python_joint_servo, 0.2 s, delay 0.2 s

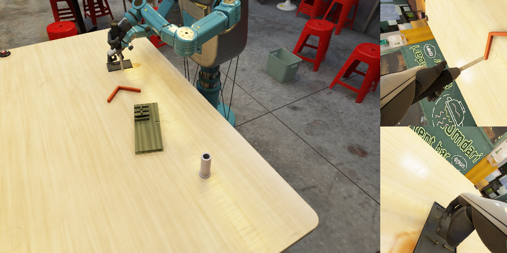R joints 34 21 -33 101 0 -86 53, 555 -203 17, 3 -1 -100, 94 -34 3, 0, tips 18 39 106, 20 52 108, 7 45 63. L joints 90 23 -73 104 24 -96 -1, 616 130 291, 52 68 -52, -73 67 15, 0, tips 65 -96 79, 21 -37 81, 5 -34 71. Torso joints 255. Base. Camera 839 1181 833, -36 -61 -71, -87 50 1
right.servo_j([0.593, 0.359, -0.581, 1.766, -0.007, -1.507, 0.922])
right.gripper.move(0.000)
right.move_thumb(0.018, 0.039, 0.106)
right.move_index(0.020, 0.052, 0.108)
right.move_middle(0.007, 0.045, 0.063)
left.servo_j([1.577, 0.398, -1.283, 1.817, 0.422, -1.679, -0.009])
left.gripper.move(0.000)
left.move_thumb(0.065, -0.096, 0.079)
left.move_index(0.021, -0.037, 0.081)
left.move_middle(0.005, -0.034, 0.071)
torso.move(0.255)
base.move(0.000, 0.000, 0.000)

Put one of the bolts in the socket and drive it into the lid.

right.servo_j([0.614, 0.373, -0.611, 1.811, -0.013, -1.536, 0.870])
right.move_thumb(0.018, 0.042, 0.105)
right.move_index(0.020, 0.048, 0.105)
left.servo_j([1.596, 0.395, -1.264, 1.811, 0.444, -1.689, -0.024])
left.move_thumb(0.065, -0.096, 0.080)
left.move_index(0.022, -0.037, 0.073)
left.move_middle(0.005, -0.037, 0.063)
